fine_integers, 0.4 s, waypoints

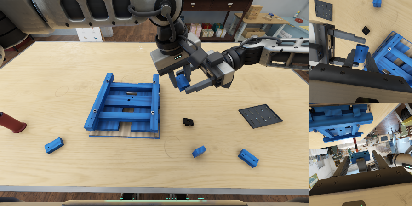R 400 -93 203, -24 91 -34, -97 -25 0, 67. L 397 -82 208, 9 -33 -94, -24 91 -34, 32. Base. Head 0 52. Camera 115 0 458, 61 0 -79, 0 -100 0
40012,-9313,20314,-16804,12977,11710,6712,39724,-8248,20765,-3984,30255,-5308,3155,0,0,0,11,9087

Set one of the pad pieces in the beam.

41438,-13440,21925,-17014,12394,11376,6712,38734,-7154,19846,-9795,29610,-4721,24,3,-1,0,10,9085
